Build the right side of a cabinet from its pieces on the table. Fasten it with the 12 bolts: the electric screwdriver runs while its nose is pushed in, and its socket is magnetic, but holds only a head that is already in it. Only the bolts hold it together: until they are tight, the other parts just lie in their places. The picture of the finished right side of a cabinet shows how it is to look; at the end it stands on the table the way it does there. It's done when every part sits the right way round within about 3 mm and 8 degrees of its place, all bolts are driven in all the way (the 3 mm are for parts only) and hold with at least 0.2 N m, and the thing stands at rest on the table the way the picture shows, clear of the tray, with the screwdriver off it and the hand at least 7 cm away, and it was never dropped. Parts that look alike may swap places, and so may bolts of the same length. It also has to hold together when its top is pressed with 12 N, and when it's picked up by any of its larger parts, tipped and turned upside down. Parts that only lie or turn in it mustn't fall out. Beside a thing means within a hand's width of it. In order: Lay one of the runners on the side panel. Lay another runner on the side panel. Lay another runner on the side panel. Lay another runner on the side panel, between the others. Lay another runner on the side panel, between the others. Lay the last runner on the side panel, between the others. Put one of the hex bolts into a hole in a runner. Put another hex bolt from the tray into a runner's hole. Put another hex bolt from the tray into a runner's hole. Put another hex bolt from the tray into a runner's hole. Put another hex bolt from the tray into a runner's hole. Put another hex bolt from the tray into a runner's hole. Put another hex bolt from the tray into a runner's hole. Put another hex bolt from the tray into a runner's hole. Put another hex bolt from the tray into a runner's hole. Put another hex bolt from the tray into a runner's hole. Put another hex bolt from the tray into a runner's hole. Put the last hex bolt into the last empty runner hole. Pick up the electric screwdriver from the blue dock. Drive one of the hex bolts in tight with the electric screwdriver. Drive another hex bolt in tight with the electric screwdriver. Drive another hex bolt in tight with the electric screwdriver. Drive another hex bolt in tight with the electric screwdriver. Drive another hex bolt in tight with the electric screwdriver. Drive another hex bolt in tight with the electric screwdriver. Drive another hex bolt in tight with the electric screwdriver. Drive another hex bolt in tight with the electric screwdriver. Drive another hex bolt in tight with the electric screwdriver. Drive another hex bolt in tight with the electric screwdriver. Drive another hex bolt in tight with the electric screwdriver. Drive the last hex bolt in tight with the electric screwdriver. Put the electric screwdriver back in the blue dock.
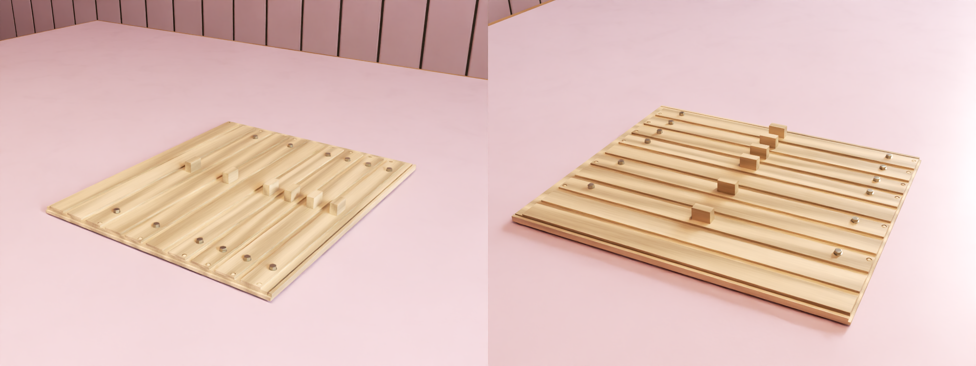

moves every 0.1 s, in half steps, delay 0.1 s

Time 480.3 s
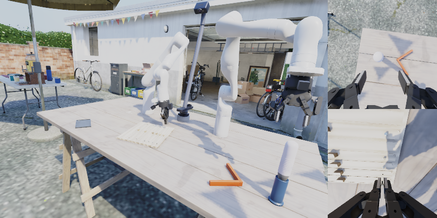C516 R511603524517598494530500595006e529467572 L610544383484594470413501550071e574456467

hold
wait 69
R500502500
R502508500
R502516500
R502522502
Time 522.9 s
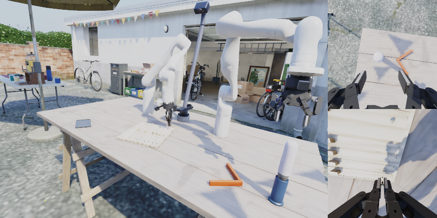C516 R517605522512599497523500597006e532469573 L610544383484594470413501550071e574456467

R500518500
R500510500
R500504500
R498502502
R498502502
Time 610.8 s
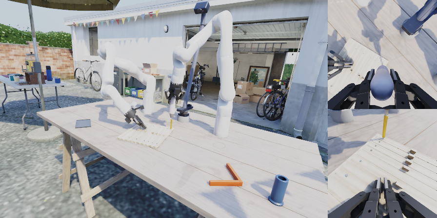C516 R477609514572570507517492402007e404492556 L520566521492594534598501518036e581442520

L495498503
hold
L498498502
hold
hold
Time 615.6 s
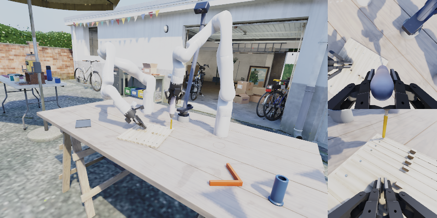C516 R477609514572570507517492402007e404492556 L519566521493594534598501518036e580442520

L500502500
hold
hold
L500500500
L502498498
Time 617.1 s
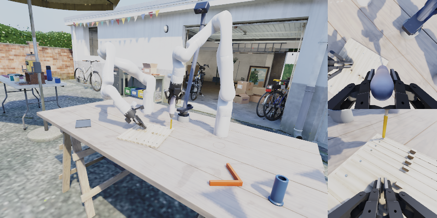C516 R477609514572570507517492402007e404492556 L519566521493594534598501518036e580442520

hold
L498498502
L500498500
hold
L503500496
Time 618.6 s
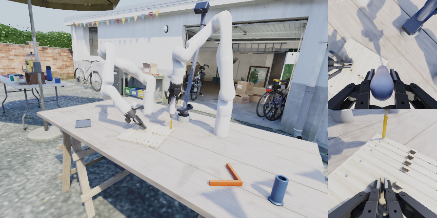C516 R477609514572570507517492402007e404492556 L519566521493594534598501518036e580442520

hold
hold
hold
hold
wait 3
L502500500
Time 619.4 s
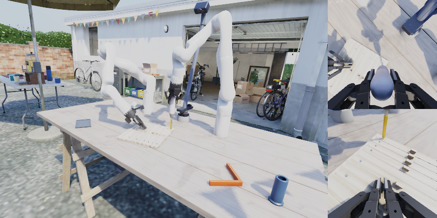C516 R477609514572570507517492402007e404492556 L519566521493594534598501518036e580442520

L504498499
L504498499
hold
L498498500
hold
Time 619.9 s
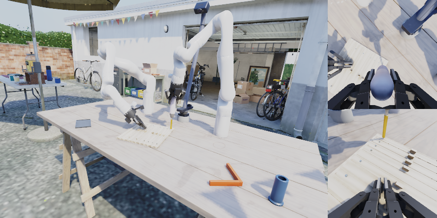C516 R477609514572570507517492402007e404492556 L520566521492594534598502518036e581442519

L498498502
L498498502
L497498504
L496498501
L496498501
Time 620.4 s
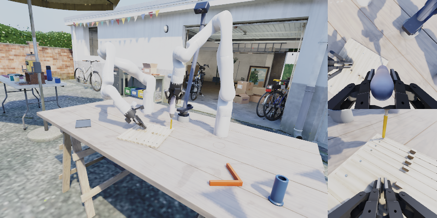C516 R477609514572570507517492402007e404492556 L519566522493594534598501518036e581442520

L496498501
hold
hold
hold
L500496498
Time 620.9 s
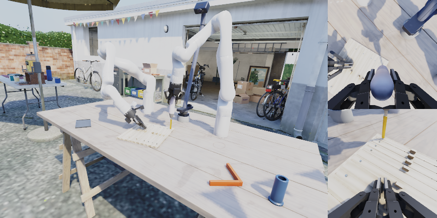C516 R477609514572570507517492402007e404492556 L519566522493594534598501518036e580442520

L502496498
L502498498
L502500498
L502502498
hold
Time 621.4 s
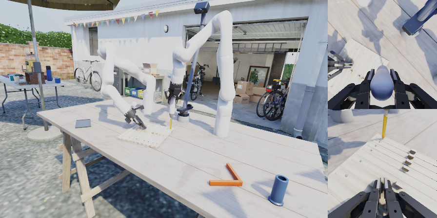C516 R477609514572570507517492402007e404492556 L519566521492594534598502518036e580442520

L500502500
hold
hold
hold
hold
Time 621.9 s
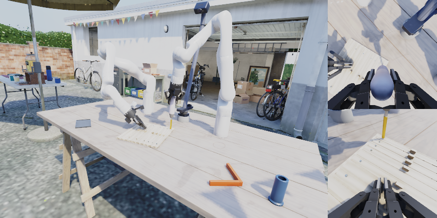C516 R477609514572570507517492402007e404492556 L519566521492594534598501518036e580442520

hold
hold
hold
hold
hold
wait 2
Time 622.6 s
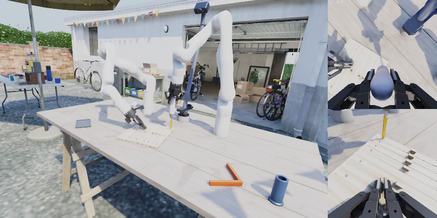C516 R477609514572570507517492402007e404492556 L519566521492594534598501518036e580442520

L500504500
L500508500
L500510500
L498510498
L499510496
hold
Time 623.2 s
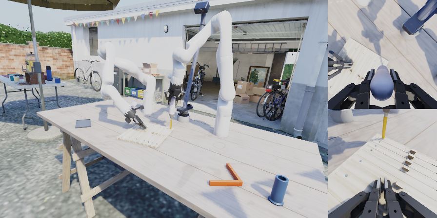C516 R477609514572570507517492402007e404492556 L519567521492594535598501518036e579442520

L504508499
L504506503
L501506504
hold
L498506502
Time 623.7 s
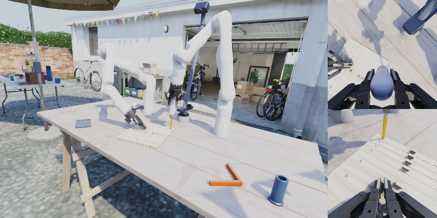C516 R477609514572570507517492402007e404492556 L519567522492594534598501518036e579442520

L498502500
L500498498
L502496498
hold
L500498500
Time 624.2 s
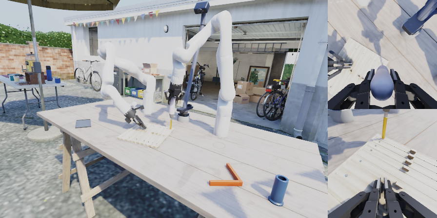C516 R477609514572570507517492402006e404492556 L519567521492594534598501518036e580442520

hold
hold
hold
hold
hold
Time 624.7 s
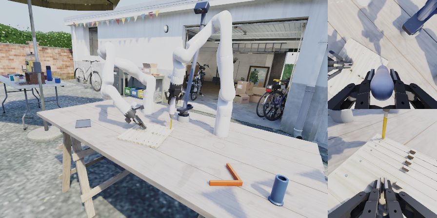C516 R477609514572570507517492402007e404492556 L519567521492594534598502518036e580442520

hold
hold
hold
hold
hold
hold
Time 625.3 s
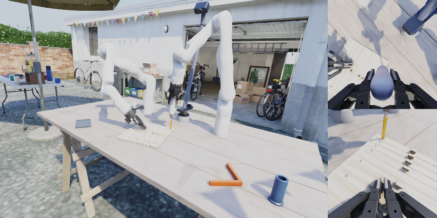C516 R477609514572570507517492402007e404492556 L519567521492594534598501518036e580442520

hold
L500502500
L500506500
L500510500
L500510500
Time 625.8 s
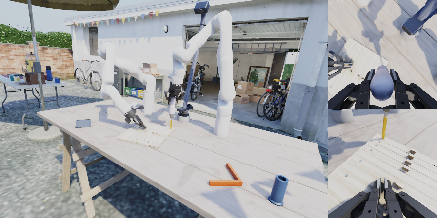C516 R477609514572570507517492402007e404492556 L519567522492594534598501518036e580442520

L500510500
hold
L502508500e492502509
L502508500
hold
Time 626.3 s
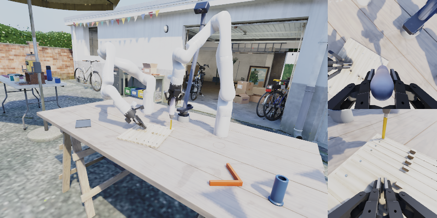C516 R477609514572570507517492402007e404492556 L519568521493594534598501518036e578442520

L500508500
hold
hold
hold
L502508500
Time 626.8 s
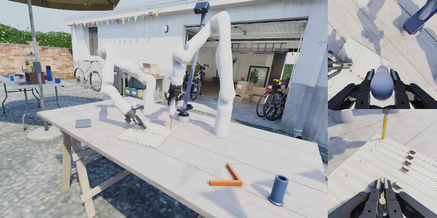C516 R477609514572570507517492402007e404492556 L519568521493594534598501518036e578443521

hold
hold
L500508500
hold
hold
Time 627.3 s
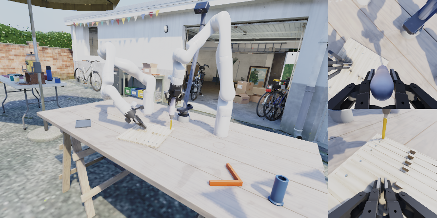C516 R477609514572570507517492402007e404492556 L519568522492594534598501518036e578443521

L500508500
hold
L500508500
L500510500
hold
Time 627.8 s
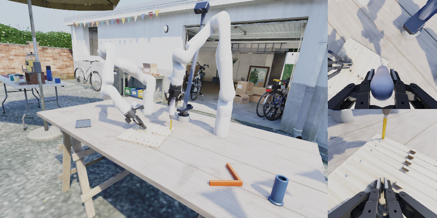C516 R477609514572570507517492402007e404492556 L519568522493594534598501518036e578443521

hold
hold
L502512500
hold
hold
hold
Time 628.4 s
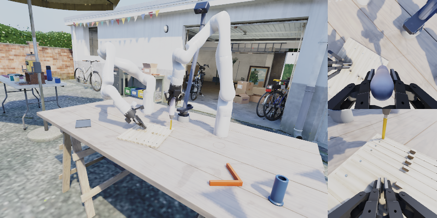C516 R477609514572570507517492402007e404492556 L519568521493594534598501518036e578443521

hold
hold
hold
hold
hold
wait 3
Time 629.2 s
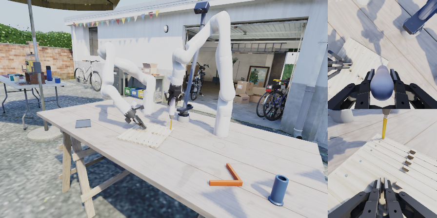C516 R477609514572570507517492402007e404492556 L519568521493594534598501518036e578443521

hold
hold
hold
hold
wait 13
L500512500
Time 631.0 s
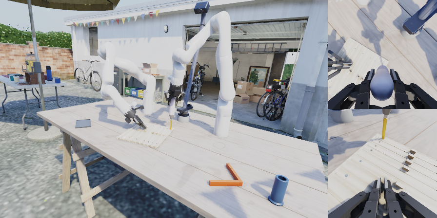C516 R477609514572570507517492402007e404492556 L519568521492594534598501518036e578443521

hold
hold
hold
hold
L502508500
L502502500
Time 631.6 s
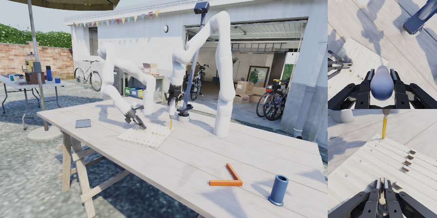C516 R477609514572570507517492402007e404492556 L519568521493594534598501518036e578443521

L502490500
L500480500
L500478498
L498476500
L500486500
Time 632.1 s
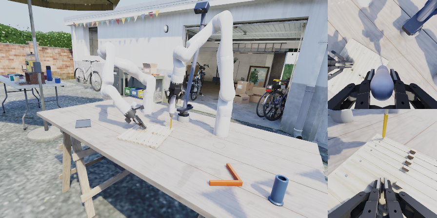C516 R477609514572570507517492402007e404492556 L519565521492594534598502518036e581442520

hold
L500496500
hold
hold
hold
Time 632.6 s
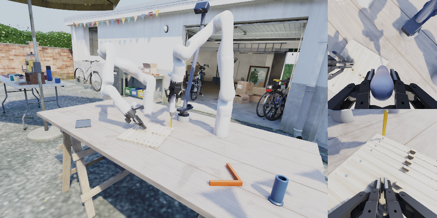C516 R477609514572570507517492402007e404492556 L519563521492594534598502518036e582442520

hold
L498496498
L499488496
L494480487
L490474476
L482474456
